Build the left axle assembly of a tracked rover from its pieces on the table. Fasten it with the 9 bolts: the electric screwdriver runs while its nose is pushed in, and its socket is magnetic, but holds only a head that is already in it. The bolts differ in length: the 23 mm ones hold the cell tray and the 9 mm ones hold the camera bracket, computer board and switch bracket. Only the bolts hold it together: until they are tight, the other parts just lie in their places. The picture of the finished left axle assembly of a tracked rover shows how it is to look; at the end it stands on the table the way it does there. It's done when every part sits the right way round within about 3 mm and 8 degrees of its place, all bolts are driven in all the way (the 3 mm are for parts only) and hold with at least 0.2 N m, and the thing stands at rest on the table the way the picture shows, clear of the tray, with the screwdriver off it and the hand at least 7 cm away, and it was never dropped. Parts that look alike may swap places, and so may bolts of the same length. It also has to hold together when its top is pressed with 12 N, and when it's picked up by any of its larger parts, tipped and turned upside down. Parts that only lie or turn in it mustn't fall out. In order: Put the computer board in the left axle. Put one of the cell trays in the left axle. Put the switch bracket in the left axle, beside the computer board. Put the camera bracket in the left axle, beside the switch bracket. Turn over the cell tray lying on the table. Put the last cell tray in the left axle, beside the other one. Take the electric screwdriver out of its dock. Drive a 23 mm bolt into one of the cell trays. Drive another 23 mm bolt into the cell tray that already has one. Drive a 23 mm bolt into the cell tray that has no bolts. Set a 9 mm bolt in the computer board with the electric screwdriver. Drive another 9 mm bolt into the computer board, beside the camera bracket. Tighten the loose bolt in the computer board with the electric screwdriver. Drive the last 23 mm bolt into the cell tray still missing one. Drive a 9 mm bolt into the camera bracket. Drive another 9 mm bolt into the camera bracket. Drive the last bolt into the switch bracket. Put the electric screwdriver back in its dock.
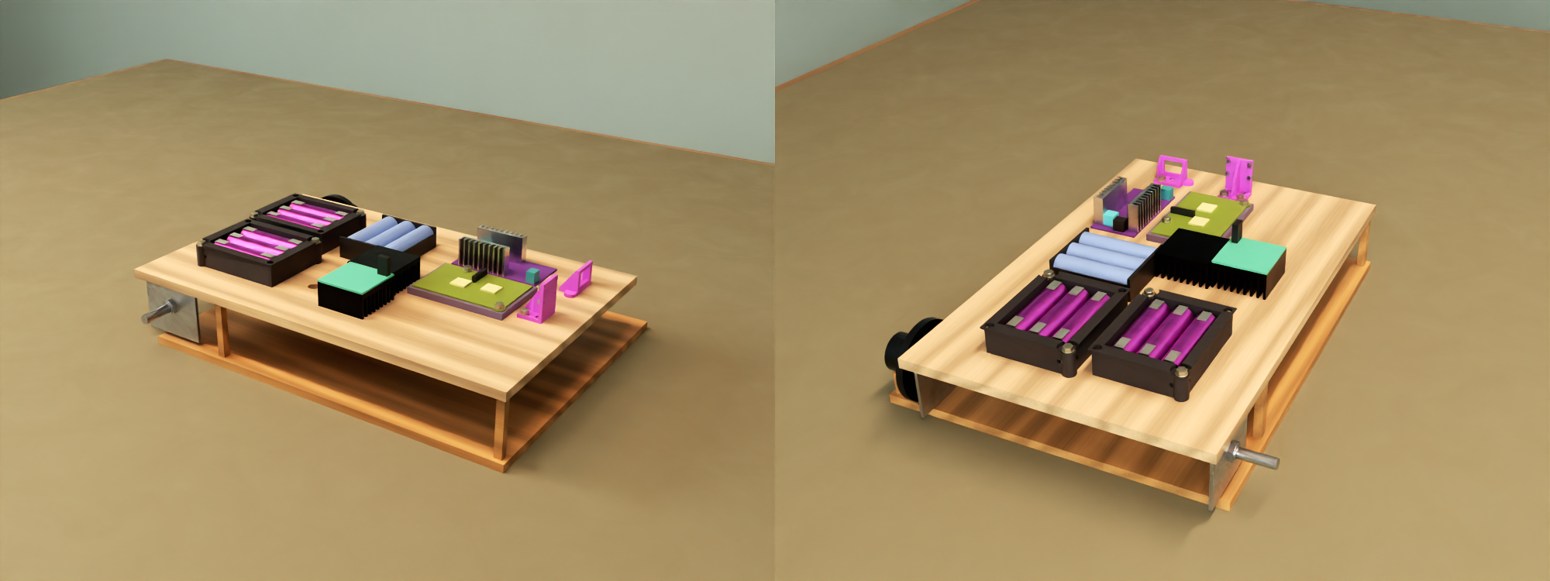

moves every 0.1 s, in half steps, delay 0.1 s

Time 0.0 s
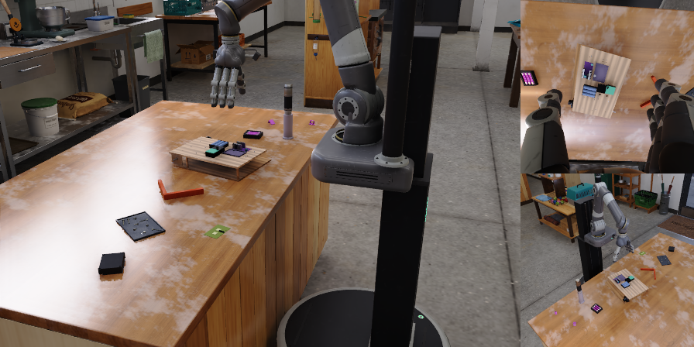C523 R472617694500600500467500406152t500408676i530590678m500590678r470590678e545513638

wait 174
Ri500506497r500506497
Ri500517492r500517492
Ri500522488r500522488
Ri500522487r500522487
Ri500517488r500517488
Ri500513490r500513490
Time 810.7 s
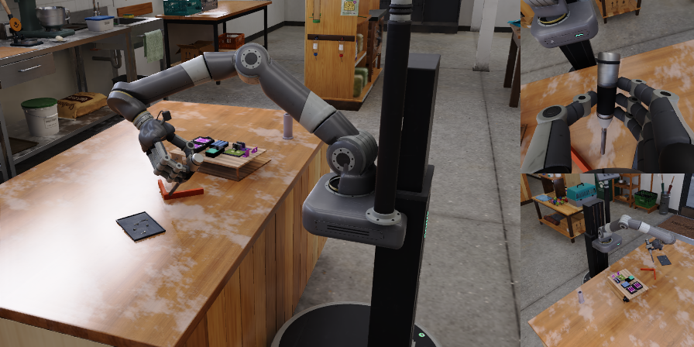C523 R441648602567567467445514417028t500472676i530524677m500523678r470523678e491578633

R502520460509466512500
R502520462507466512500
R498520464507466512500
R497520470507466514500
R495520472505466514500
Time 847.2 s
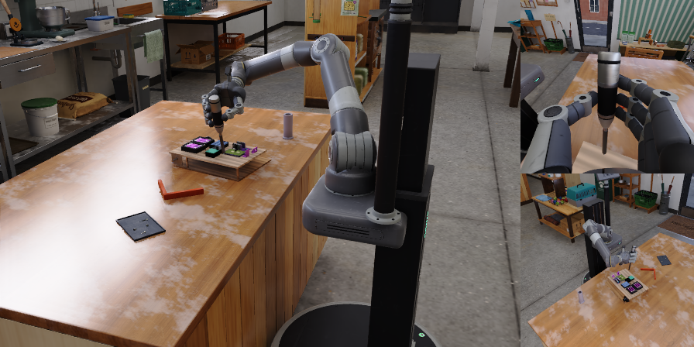C523 R462628675472527408404500529028t500474676i530524678m500525677r470525678e555580678

R550492578475522511500
R549498568477520511500
R541504554480518509500
R528510533488512507500
R517512515494506504500
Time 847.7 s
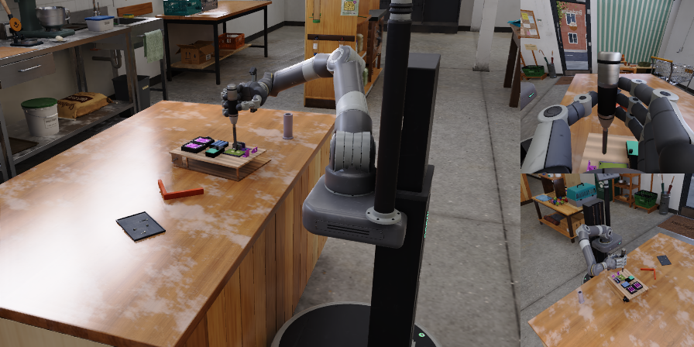C523 R474626695452503413412500548028t500474676i530524678m500525677r470525678e569591684

R508512504
R504508500
R500504498
hold
hold
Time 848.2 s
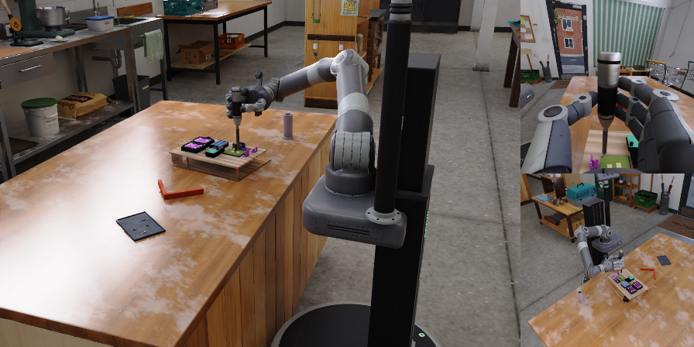C523 R476629697449500414414500551028t500474676i530524678m500525677r470525678e571593685

hold
hold
hold
Rt500526490
hold
hold
hold
Rm500486495
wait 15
Rr500484494
hold
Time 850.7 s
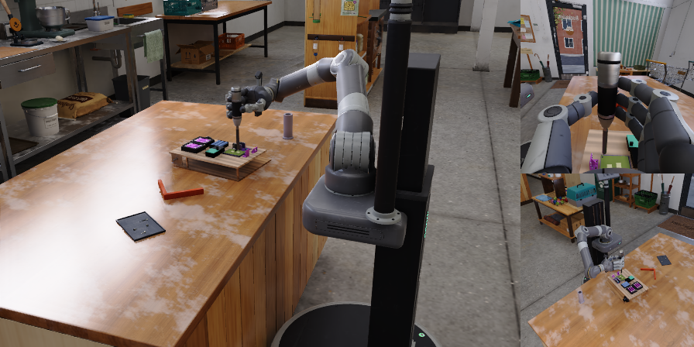C523 R476629697449500414414500551028t500474676i530524678m500524677r470525678e571593685

hold
hold
Rr500485495
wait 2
R502504498
R504510496
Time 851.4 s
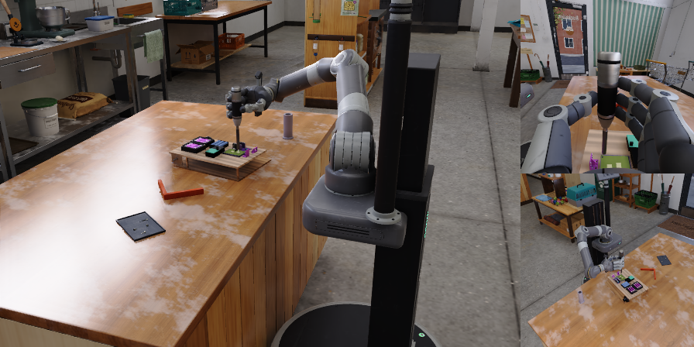C523 R476629697449500414414500551028t500473676i530524678m500524677r470524678e571593685

R504514494
R504514496
R502510498
R502506500
R500504500
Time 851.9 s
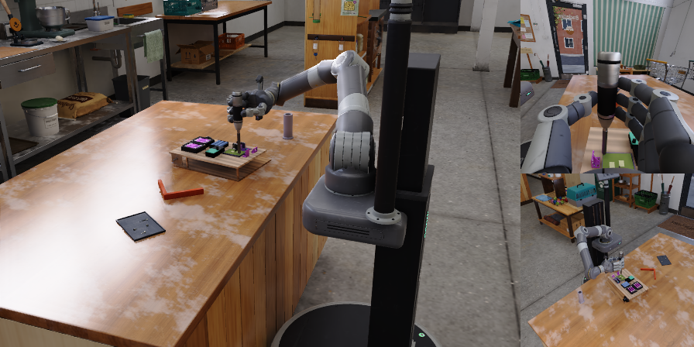C523 R477633696449500414414500551028t500473676i530524678m500524677r470524678e572594686

hold
hold
Rt500526490
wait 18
Rm500486495
hold
hold
hold
hold
hold
hold
hold
hold
hold
hold
hold
hold
hold
hold
R500498498
hold
R500500498
R502502498
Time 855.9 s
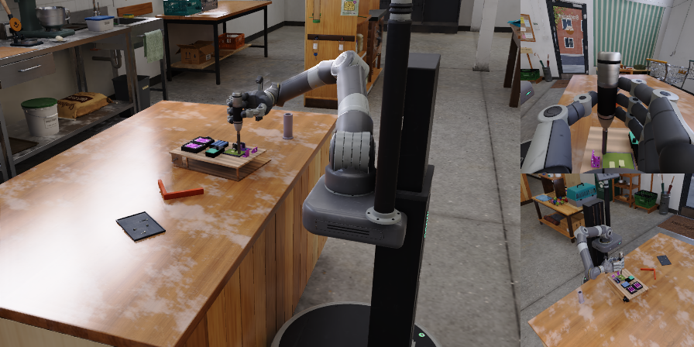C523 R477633696449500414414500551028t500473676i530524678m500524677r470524678e572594686

R502502498
hold
hold
hold
hold
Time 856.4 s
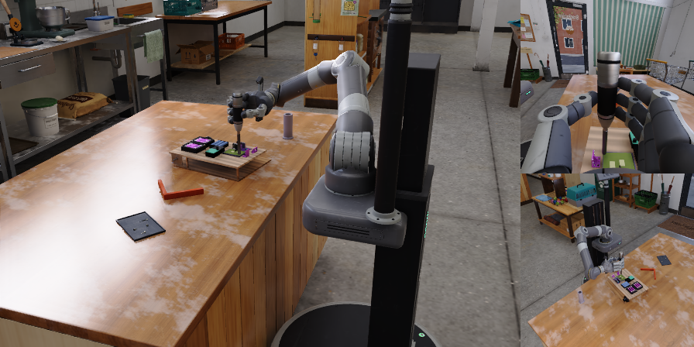C523 R477633696449500414414500551028t500473676i530524678m500524677r470524678e572594686

hold
hold
hold
hold
hold
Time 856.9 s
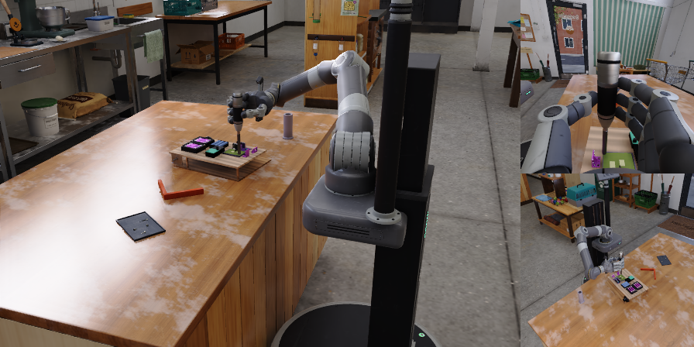C523 R477633696449500414414500551028t500473676i530524678m500524677r470524678e572594686

hold
hold
hold
hold
hold
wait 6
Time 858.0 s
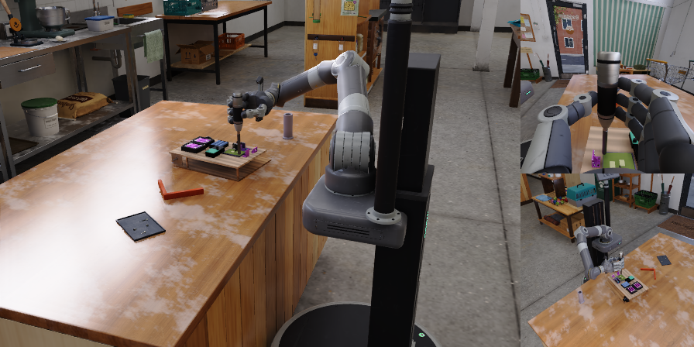C523 R477633696449500414414500551028t500473676i530524678m500524677r470524678e572594686

hold
hold
hold
hold
hold
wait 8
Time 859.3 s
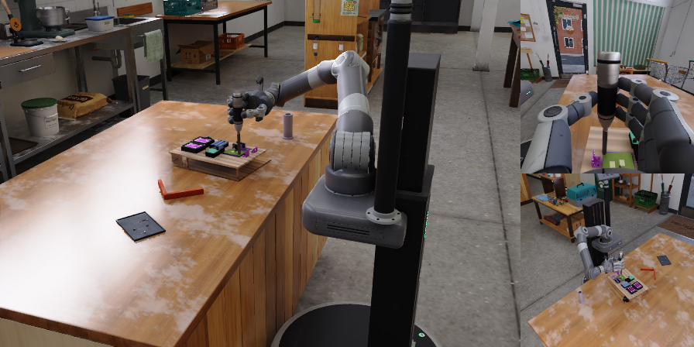C523 R477633696449500414414500551028t500473676i530524678m500524677r470524678e572594686

hold
hold
hold
hold
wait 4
R498498500
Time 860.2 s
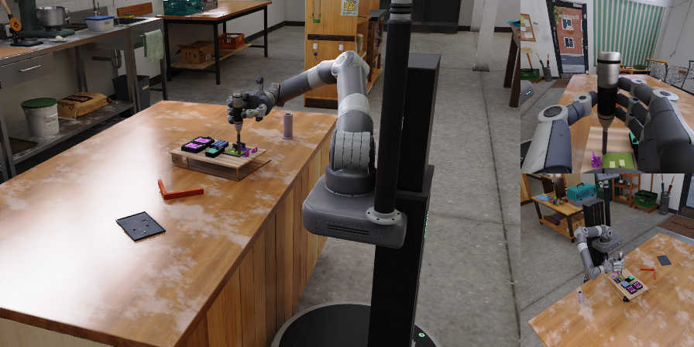C523 R477633696449500414414500551028t500473676i530524678m500524677r470524678e572594686

R496496500
hold
hold
R500500500
R500502500
